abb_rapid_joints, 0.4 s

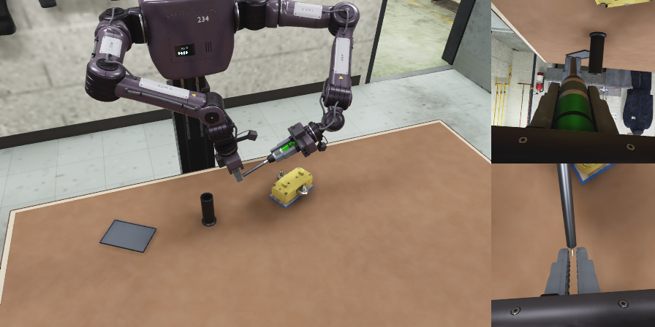R joints 88 15 -109 93 -56 0 -103, 442 50 865, 0 25 -97, 100 0 0, 8. L joints 86 69 -120 98 -18 48 43, 443 180 924, -1 -90 -44, 100 -1 -1, 29. Torso joints 755. Base. Camera 1359 -214 1736, -72 23 -65, 31 95 -1
T_ROB_R: MoveAbsJ [87.9,14.7,-109.2,92.6,-55.7,-0.2,-102.6], vmax, fine, tool0;
T_ROB_R: g_MoveTo 7.6;
T_ROB_L: MoveAbsJ [85.8,69.2,-120.2,98.2,-18.0,48.2,43.2], vmax, fine, tool0;
T_ROB_L: g_MoveTo 29.4;
Set_torso [755.4];
Set_base [0.0,0.0,0.0];

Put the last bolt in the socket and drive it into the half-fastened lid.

T_ROB_R: MoveAbsJ [87.9,14.8,-109.2,92.7,-55.7,-0.2,-102.6], vmax, fine, tool0;
T_ROB_R: g_MoveTo 8.8;
T_ROB_L: MoveAbsJ [91.6,72.2,-121.3,99.7,-25.9,47.8,40.4], vmax, fine, tool0;
T_ROB_L: g_MoveTo 0.0;
Set_base [0.0,0.1,0.0];
